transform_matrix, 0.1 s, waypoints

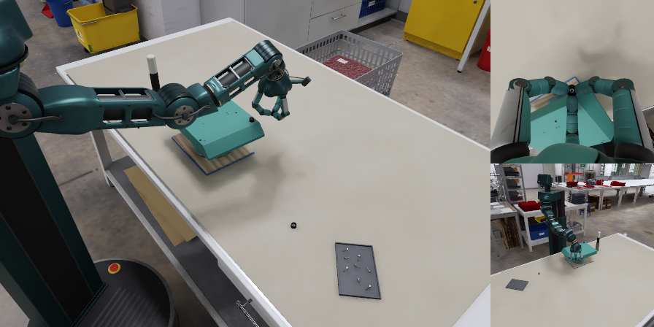R 434 540 144, -1 2 -100, -9 -100 -2, 11, tips 0 -15 135, 12 7 134, -11 6 134. Base. Camera 717 -390 813, -28 69 -67, 93 38 1
matrix: 0.996 -0.090 -0.008 0.434 -0.089 -0.996 0.024 0.540 -0.010 -0.023 -1.000 0.144; gripper: 0.011; thumb: 0.000 -0.015 0.135; index: 0.012 0.007 0.134; middle: -0.011 0.006 0.134
base: 0.000 0.000 0.000

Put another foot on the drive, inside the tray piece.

matrix: 0.999 -0.039 -0.008 0.370 -0.039 -0.999 0.026 0.576 -0.009 -0.026 -1.000 0.154; gripper: 0.000; thumb: 0.000 -0.011 0.133; index: 0.005 0.005 0.130; middle: -0.004 0.006 0.130
